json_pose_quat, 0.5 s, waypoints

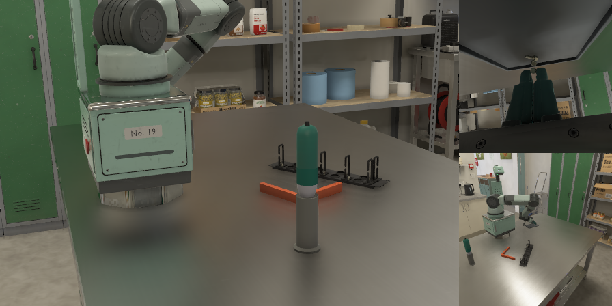R 100 445 32, 23 78 -58, -96 28 -1, 6. Camera -203 -1332 449, 29 92 -26, 95 -31 -3
{"arm": {"position": [0.100, 0.445, 0.032], "rotation": [0.368, -0.538, 0.709, 0.269], "gripper": 0.006}}

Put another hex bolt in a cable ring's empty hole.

{"arm": {"position": [0.272, 0.371, 0.042], "rotation": [0.296, -0.649, 0.685, 0.149], "gripper": 0.000}}
